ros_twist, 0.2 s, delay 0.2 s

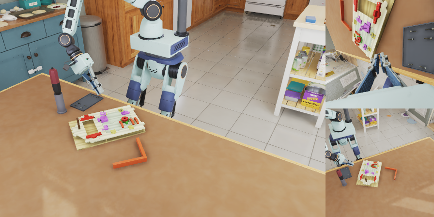R 484 -3 94, 1 64 -77, 16 -76 -63, 6. Base. Camera 1338 923 773, -71 -46 -54, -54 84 0

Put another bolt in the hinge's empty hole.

twist: {linear: {x: 0.001, y: 0.045, z: 0.004}, angular: {x: -0.16, y: -0.39, z: 0.58}}
gripper: {position: 0.004}
cmd_vel: {linear: {x: 0.000, y: 0.000}, angular: {z: 0.00}}
